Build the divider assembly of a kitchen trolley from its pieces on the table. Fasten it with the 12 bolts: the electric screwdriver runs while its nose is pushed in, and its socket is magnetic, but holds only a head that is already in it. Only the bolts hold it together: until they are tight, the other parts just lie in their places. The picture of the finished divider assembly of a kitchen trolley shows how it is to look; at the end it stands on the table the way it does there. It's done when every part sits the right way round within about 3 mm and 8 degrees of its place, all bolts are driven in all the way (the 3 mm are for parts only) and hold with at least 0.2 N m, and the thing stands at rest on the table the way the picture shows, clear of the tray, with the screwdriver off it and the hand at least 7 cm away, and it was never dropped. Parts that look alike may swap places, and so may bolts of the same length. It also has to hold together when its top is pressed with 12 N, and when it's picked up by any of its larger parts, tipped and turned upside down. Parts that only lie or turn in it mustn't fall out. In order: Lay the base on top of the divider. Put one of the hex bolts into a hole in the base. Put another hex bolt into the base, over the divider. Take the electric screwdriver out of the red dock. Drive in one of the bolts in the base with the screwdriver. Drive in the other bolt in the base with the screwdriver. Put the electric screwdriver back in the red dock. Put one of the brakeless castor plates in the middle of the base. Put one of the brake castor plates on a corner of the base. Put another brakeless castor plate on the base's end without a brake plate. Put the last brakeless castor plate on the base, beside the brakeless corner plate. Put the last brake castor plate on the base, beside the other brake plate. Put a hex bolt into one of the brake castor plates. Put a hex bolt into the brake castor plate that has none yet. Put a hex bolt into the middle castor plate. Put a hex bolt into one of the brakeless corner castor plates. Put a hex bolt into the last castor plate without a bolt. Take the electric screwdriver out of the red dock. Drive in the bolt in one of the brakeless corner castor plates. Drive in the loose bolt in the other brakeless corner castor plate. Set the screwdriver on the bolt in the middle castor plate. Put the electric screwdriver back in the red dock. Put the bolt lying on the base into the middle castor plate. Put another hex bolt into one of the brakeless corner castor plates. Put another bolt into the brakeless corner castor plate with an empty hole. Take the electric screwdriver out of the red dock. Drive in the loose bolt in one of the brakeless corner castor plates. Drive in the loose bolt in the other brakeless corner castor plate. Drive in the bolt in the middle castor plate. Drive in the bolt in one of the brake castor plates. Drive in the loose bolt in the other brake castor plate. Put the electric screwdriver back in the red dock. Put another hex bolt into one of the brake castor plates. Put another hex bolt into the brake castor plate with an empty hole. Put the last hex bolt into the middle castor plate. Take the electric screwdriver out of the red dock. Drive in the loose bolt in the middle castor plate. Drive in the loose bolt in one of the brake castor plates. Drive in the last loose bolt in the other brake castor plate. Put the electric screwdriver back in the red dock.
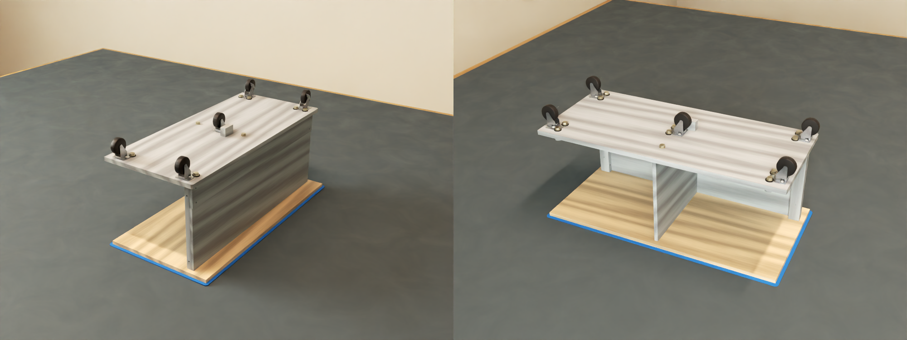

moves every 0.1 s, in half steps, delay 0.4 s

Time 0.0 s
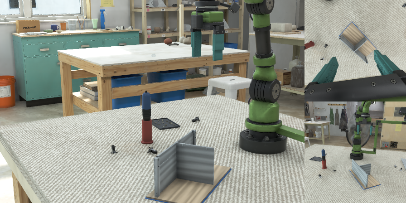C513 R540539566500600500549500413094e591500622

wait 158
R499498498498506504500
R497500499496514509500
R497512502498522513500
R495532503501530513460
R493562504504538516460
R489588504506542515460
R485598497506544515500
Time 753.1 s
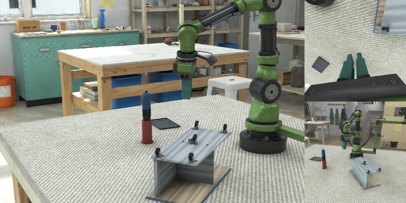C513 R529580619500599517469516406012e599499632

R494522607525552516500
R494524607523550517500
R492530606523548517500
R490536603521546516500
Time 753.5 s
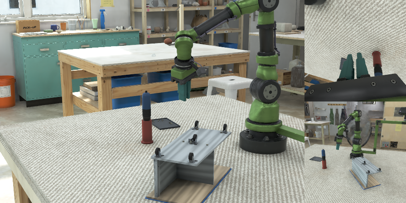C513 R529586643503594533431526433012e597499633

R488542599516542516500
R486550596514538517500
R483556591513534515500e424526520
R480560585511532515500
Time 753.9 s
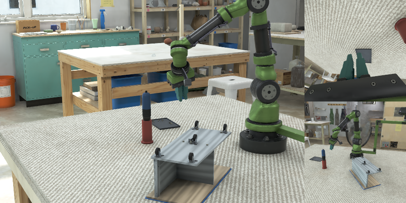C513 R528592667508588547408525470012e589500633

R479564576509530516500
R480564569506524515500
R481560559502520512500
R481554548501516511500
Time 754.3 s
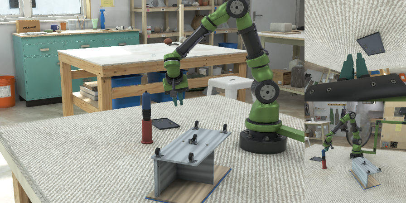C513 R526603688514583554401516502012e573504636

R483542535500510509500
R489532525500506507500
R495520515500504504500
R497508506
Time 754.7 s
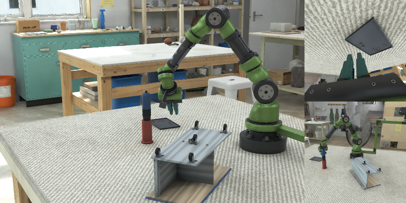C513 R522617704517582554403505522012e557513642

hold
hold
hold
R500500500
